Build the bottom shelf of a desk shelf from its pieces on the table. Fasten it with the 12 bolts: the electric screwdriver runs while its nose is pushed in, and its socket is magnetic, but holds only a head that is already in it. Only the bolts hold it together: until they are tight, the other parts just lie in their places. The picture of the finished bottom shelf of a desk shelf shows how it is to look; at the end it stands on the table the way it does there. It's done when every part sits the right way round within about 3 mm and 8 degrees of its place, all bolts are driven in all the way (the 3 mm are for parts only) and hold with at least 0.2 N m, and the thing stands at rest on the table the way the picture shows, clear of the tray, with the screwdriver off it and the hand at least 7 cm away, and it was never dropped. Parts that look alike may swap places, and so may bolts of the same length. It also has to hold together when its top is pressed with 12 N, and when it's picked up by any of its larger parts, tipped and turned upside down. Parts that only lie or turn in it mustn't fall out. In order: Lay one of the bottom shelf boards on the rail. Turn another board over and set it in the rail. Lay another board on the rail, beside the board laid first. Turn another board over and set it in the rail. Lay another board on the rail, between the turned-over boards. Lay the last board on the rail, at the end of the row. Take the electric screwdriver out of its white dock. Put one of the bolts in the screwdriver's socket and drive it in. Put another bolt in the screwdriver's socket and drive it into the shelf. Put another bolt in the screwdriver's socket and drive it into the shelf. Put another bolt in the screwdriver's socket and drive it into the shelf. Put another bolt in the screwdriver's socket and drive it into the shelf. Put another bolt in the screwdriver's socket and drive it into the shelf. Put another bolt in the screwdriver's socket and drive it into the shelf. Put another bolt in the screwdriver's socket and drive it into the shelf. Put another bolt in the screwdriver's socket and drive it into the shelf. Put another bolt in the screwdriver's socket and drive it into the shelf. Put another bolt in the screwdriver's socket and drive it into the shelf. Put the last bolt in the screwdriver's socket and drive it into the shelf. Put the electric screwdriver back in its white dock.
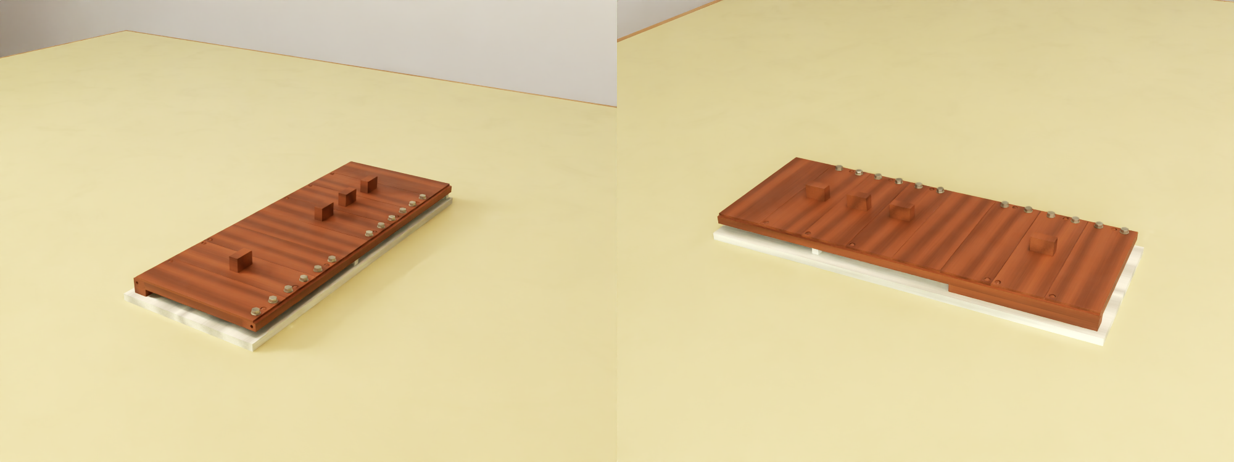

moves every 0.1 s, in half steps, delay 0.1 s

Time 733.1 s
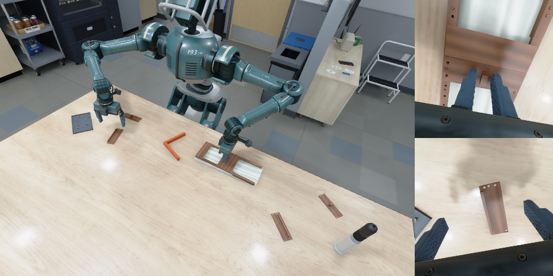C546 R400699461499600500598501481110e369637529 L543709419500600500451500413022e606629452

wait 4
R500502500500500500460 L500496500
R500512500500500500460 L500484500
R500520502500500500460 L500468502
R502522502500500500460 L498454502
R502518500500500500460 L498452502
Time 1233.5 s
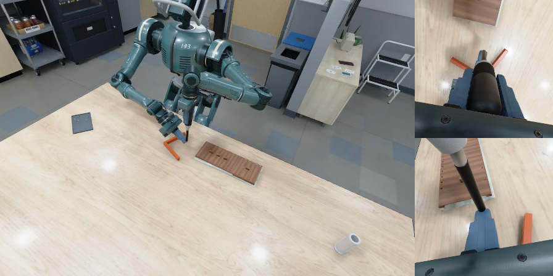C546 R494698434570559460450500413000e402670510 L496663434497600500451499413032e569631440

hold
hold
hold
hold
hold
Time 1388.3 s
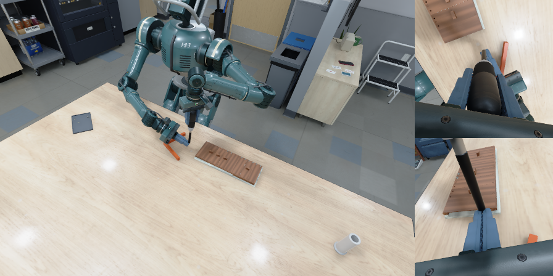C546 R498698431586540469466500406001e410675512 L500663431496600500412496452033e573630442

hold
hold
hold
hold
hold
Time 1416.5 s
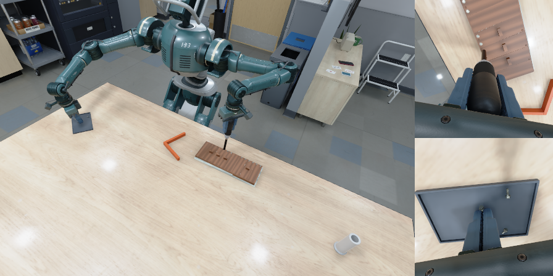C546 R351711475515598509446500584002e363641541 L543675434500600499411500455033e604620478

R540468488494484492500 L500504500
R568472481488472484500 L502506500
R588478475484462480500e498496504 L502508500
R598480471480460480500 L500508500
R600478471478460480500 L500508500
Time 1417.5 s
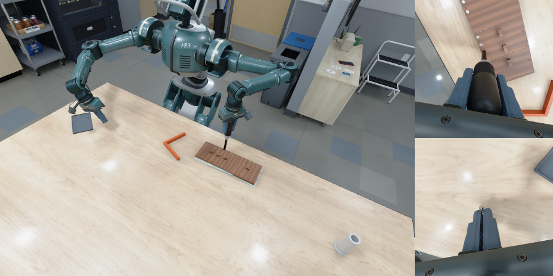C546 R394699463542591496414541531002e364644539 L543676435501600498411500455032e604620478

R596494471470464484500
R594496469468464484500 L500508500
R594496469466464486500
R598496469464466486500
R600496469464468486500
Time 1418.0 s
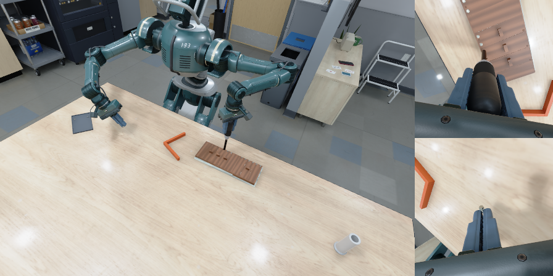C546 R421697455557581488418556486002e369652533 L543676435500600499411500455033e604620478

R600496471464468488500
R600496471462470490500
R598498471460472490500
R596498473460472490500
R594500473458474489500 L500508500
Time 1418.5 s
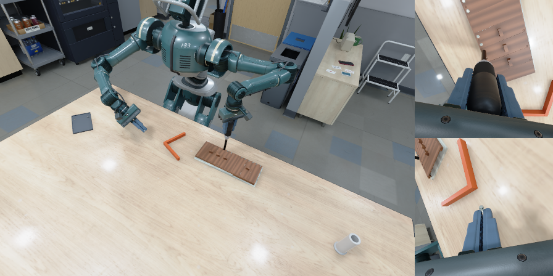C546 R448696447570568480435551444002e379661525 L543676435500600499411500455033e604620478

R592504473458476491500
R594506471456476491500
R594506469456478493500
R594506469456480493500
R590506471456482493500
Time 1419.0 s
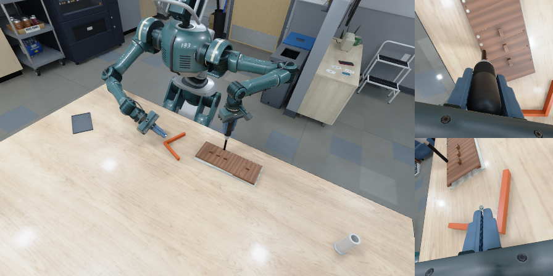C546 R474697439581553473455526415002e394671518 L543676435500600499411500455033e604620478

R580506475460484496500
R566504479468488498500 L498508500
R544502487478494498500
R524502494486496498500
R510500498 L500506500
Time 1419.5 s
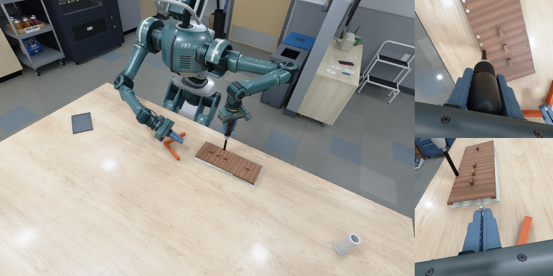C546 R492698434586541469465501406002e405676515 L543677435501600499411500455033e604620478

hold
L500508500
hold
hold
hold
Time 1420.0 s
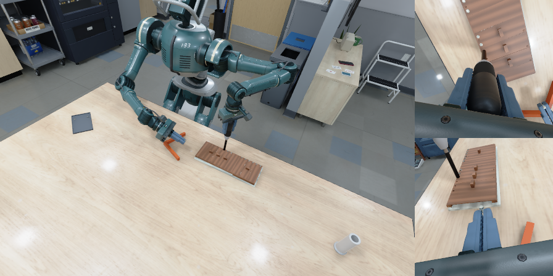C546 R493698434586540469466500406002e406676515 L543677435501600499411500455033e604620478

hold
hold
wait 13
L500506500
hold
L502502500
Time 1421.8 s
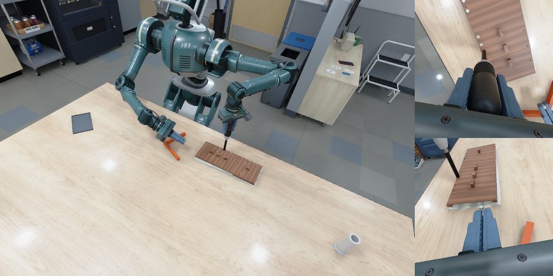C546 R493698434586540469466500406002e405676515 L543677435500600499411500455033e604620478

L502500498502500502500
L506498496504500504500
L514500492506500510500
L522502488510500518500
L528504484514500524500
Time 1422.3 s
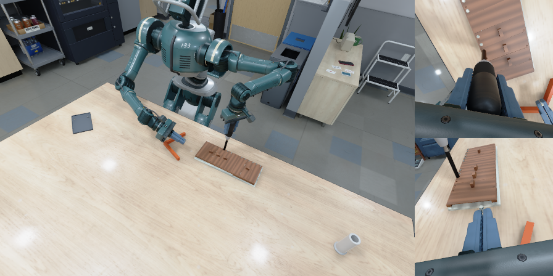C546 R493698434586540469466500406002e405676515 L545676433494600503411496455033e605620480

L532506482516500526500
L532510482516500526500
L532510482516500526500
L526510486514500520500
L518506490510500514500
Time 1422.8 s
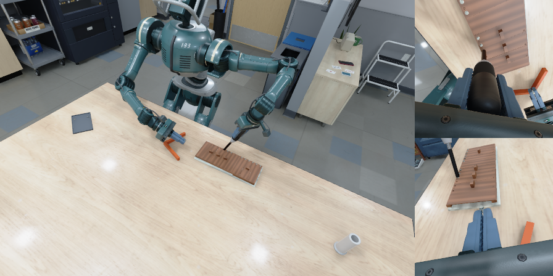C546 R493698434586540469466500406002e405676515 L554678428466592519415478453033e606618484

R500500500 L510498494
L504488498500500500500
L498472500498498498500
L488460502498494496500e502506506
Re500496500 L462460512496484490500
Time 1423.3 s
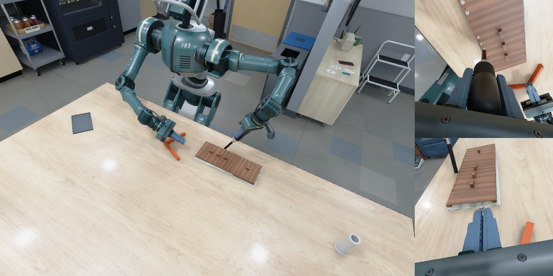C546 R493698434586540469466500406002e405677515 L554674428465592519416478451033e606619484

L438464517494474488500e502502500
L424466521492470488500
L416470521490466488500
L418472521492466488500
L418472521492464490500
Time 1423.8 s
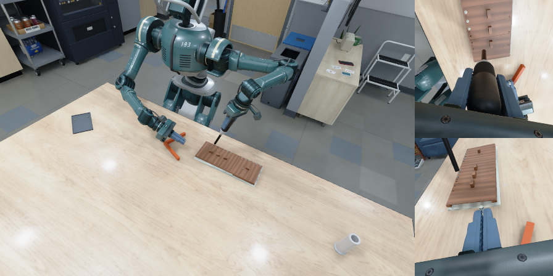C546 R493698434586540469466500406002e406675515 L536666433473596504428483433033e606619482

L422474519490464490500
L422476519488464492500
L420478519488464494500
L422480521488464494500
L422482521488466496500
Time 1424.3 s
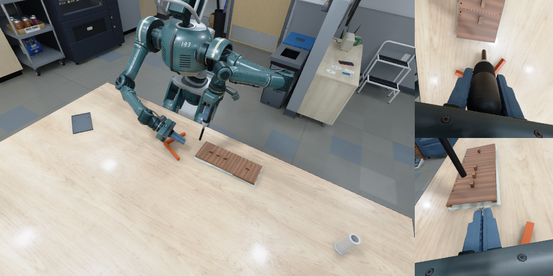C546 R493698434586540469466500406002e406675515 L512659439484598485455479413033e592625459

L424484521488466496500
L438490517490472498500
L454500511492480500500
L478510506496488500500
L494512502
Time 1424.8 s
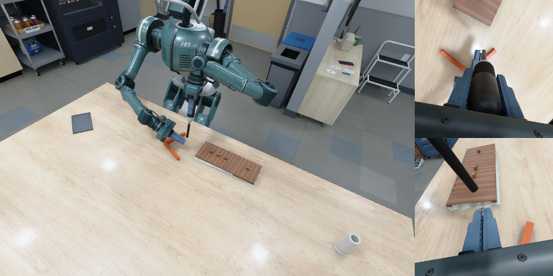C546 R493698434586540469466500406002e406675515 L498658442491596474475472407033e573629442

hold
hold
L500500500
hold
hold
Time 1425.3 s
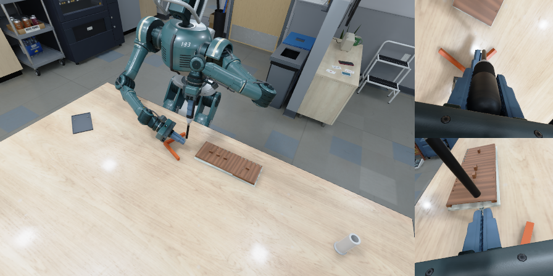C546 R493698434586540469466500406002e406675515 L498659442491596474475473407033e573629442

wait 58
L500500502
L498504502500498502500
L496508504500494504500
L496512504502490504500
L496512504502488504500
L496510502502486506500
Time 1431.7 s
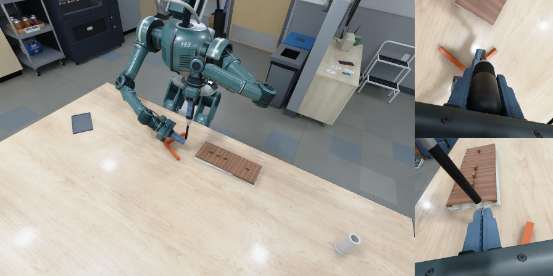C546 R493698434586540469466500406002e406675515 L497662443490596475481473406033e573630443

L498506500500486504500
L500504498500488504500
L498502496502488502500
L498498494506488502500
L496496490510490500500
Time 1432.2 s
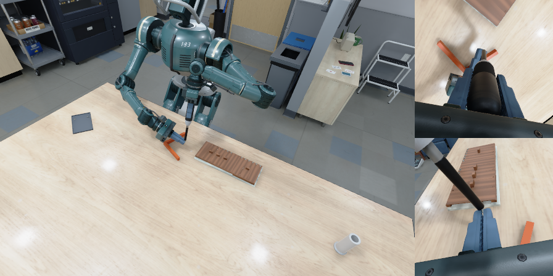C546 R493698434586541469466500406002e406675515 L496663443489596475492474404033e573631443

L492496484514490498500
R500498500 L490496478518492494500
L490496476522492494500
L492496476522494494500e482496490
L492498478518496494500e482488490
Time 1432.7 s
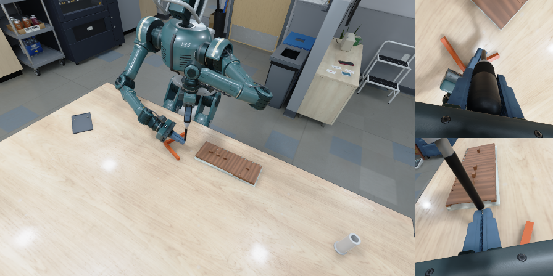C546 R493698434586541469466500406002e406675515 L495662438495599489501489401033e569631440

L492500484514504494500
L496500492508514498500e494492496
Re500498500 L500500498502522500500
L500500500500526500500e502500500
L500500500500526500500
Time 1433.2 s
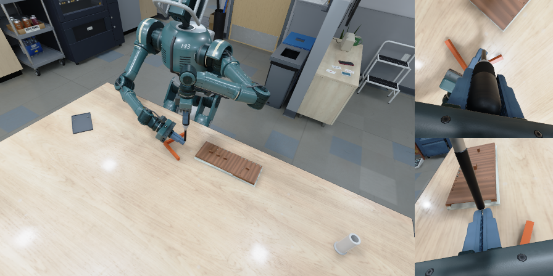C546 R493698434586541469466500406002e405676515 L493662434498600500493500400033e566629439

L500504500500526500500
L500500500500526502500
L500500502500526500500
L500502500500526500500
L500502500500528500500
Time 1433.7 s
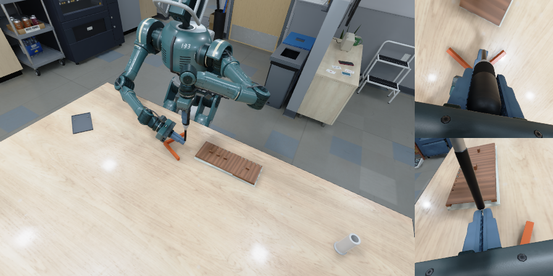C546 R493698434586541469466500406002e405676515 L494662434499600500468500405033e566630438

L500502500500524500500
L498502500498520500500
L498502500500512500500
L500502500
L500504502500498502500
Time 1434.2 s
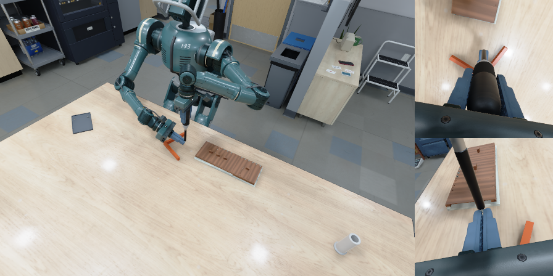C546 R493699434586541469466500406002e405676515 L493662434499600500450500413033e565630438

hold
L500502500
L500502500500498500500
hold
hold
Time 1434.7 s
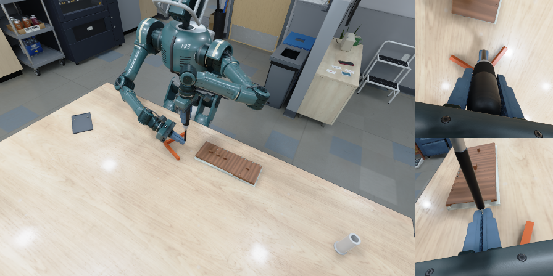C546 R493699434586541469466500406002e405676515 L494662434499600500451500413033e566630438

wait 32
L498502500500500500500
L498502500500504500500
L498502500500508502500
L500502502500514502500e506490502
L500500502500520502500
L500500502500524502500e504490502
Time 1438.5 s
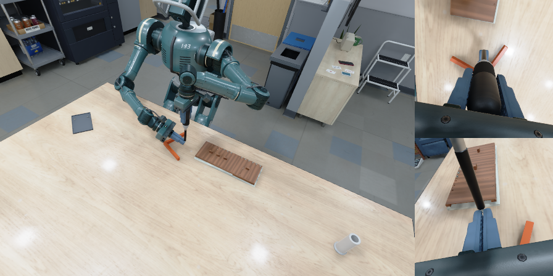C546 R493699434586541469466500406001e405677515 L494662434499600500444500417033e566629439

L500502500500526502500
L500502502500528500500
L500502502500528500500
L498500500500526500500
L500500500500526502500
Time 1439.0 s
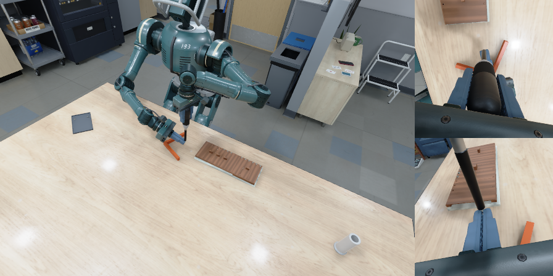C546 R493698434586541469466500406001e405677515 L494662434499600500426499432033e566628439

L500502500500528502500
L500502502500526500500
L498502502500520500500
L498502502500512500500
L500500500
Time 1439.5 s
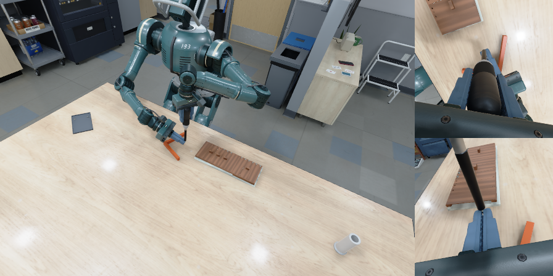C546 R493698434586541469466500406002e405677515 L494663434499600500412499452033e566629439

L500500500500498502500
hold
hold
hold
hold
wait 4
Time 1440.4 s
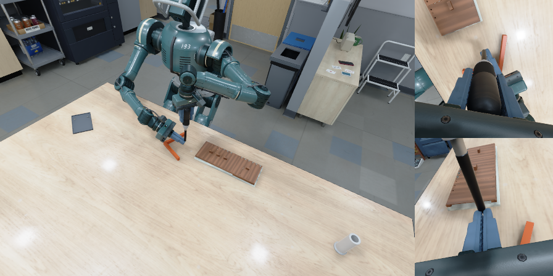C546 R493698434586541469466500406002e405677515 L494663434499600500412499452033e566629439

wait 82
R500500500500500500514
R500500500500500500507
hold
hold
L500496500
R492498502 L500492500
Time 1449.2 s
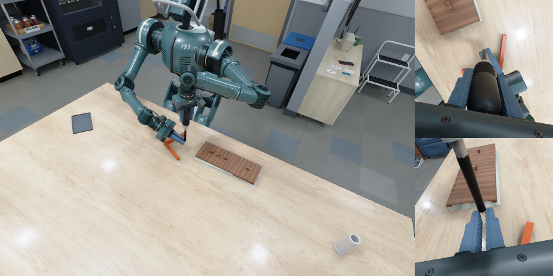C546 R493698434586541469466500406007e405677515 L494663434498600500412498452033e566629439

R484496506 L504488500
R468492510500500502500 L522486500
R454488515498500506500 L546486503
R434486521496498514500 L572492507500502498500
R418486525494496522500 L590498509
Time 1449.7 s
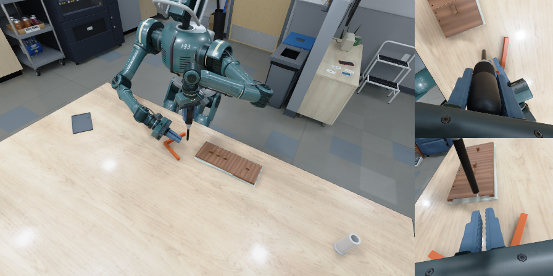C546 R484696436585543469466498406007e396674519 L500660435498600499412498452033e575628443

R410488527494494526500 L596506509500502498500
R404488529494492528500 L598512505
R402490529496492528500 L596518503502502498500
R402492529496492530500 L592522505
R402494527496492530500 L580526505500502498500
